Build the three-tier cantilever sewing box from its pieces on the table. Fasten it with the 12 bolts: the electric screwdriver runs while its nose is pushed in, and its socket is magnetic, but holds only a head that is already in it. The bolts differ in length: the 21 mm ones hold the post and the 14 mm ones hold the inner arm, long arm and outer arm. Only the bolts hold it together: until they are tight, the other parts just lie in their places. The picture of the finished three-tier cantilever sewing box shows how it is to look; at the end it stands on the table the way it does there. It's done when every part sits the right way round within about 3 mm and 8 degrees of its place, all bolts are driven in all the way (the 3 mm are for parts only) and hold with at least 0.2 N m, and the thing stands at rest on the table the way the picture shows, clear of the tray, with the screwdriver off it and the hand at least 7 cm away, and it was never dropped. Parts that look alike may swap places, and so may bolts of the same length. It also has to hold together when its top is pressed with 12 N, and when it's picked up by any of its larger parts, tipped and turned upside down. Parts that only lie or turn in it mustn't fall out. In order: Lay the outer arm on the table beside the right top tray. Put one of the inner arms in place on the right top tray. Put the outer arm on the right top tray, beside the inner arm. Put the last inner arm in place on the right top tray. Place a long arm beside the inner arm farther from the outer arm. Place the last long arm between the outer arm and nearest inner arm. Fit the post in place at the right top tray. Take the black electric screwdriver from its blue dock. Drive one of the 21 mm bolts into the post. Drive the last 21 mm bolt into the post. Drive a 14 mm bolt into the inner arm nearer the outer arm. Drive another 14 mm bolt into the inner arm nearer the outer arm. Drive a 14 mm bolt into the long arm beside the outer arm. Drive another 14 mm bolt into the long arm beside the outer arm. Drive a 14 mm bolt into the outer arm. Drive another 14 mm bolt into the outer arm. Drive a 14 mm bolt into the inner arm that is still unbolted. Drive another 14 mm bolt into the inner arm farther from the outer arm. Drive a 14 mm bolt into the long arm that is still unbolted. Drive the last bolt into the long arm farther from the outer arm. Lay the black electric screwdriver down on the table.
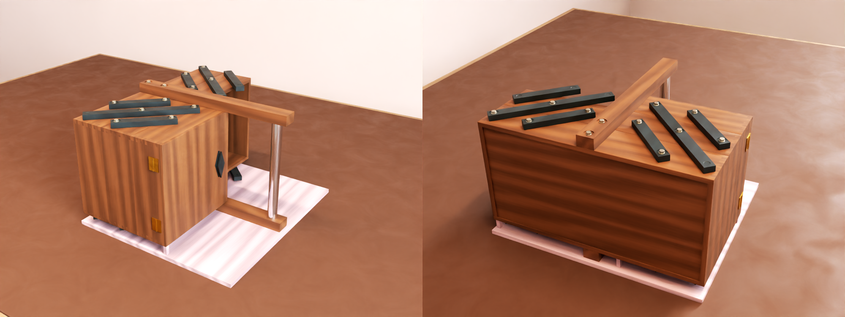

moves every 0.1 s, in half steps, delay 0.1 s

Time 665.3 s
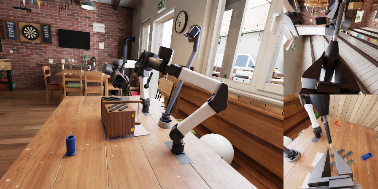C514 R483536480548540422432460438014 L490511474438485577426481436034

R486514543487482545500
R500530540479470570500
R509544535473462590500
R509556529470458601500
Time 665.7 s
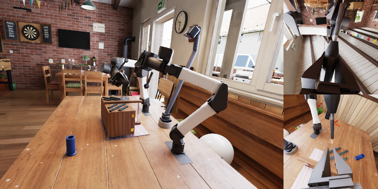C514 R482537485546544422448443437014 L490511474438485577426481436034

R506560525467454605486
R500564520467452607500
R498564518467450609500
R497564514467446609500
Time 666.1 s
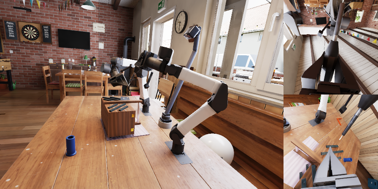C514 R482545487541551424487421440000 L490511474438485577426481436034

R495560512469444609500
R487558509469442609500
R481554508469442609500
R475552508471440608500
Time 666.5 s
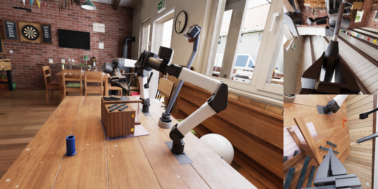C514 R482553488535558426534419453000 L490511474438485577426481436034

R471548507471440608500
R468542503471438608500
R464538500473436606500
R460532498475434606500
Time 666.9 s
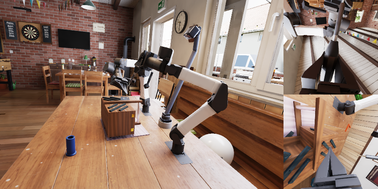C514 R480559489529563428574437475000 L490511474438485577426481436034

R456526494475434606500 L502422482509490527500
R456520494477434606500 L479422468510478523500
R457514492479432606500 L448422457513464513500
R457504490479432604500 L412424455518454502500
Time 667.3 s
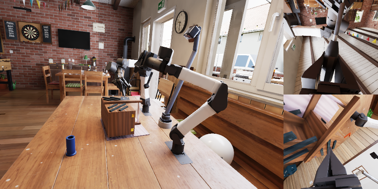C514 R476563488522567429596472504000 L488511473435486575427482434034

R455496487481432605500 L385434460521448490500
R453492485483432605500 L370456471520450482500
R453486483485432605500 L363482478516450478500
R456480481485432605500 L361500482512452477500
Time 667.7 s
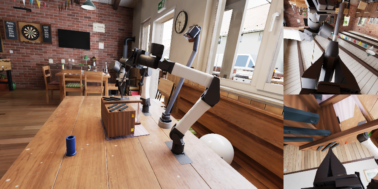C514 R471564487515569430594513532000 L471512470421494560440493420034

R456474479488430603500 L362502488510454483500
R458468478490430603500 L363486502513458495500
R460464476490432603500 L375478522514466505500
R466464475492434602500 L397488544515478510500
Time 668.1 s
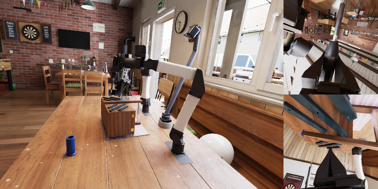C514 R467561484507571430568548555000 L451524471411511545455500411034

R472470475492440596500 L429482549517488516500
R478478476494448584500 L464452539519494526500
R484490478493460568500 L488422523521498534500
R490506483493474546500 L499406510
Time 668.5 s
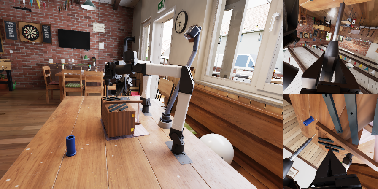C514 R464560482499571429533567566000 L443535477411518542458503409034

R493516487 L502408504
R497518492494492518500 L504410500
R497510494495496512500
R498500496 L506396499517498534500
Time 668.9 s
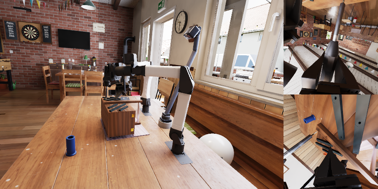C514 R464565481497571429524569568000 L443537478411517542458503409034

hold
hold
hold
hold
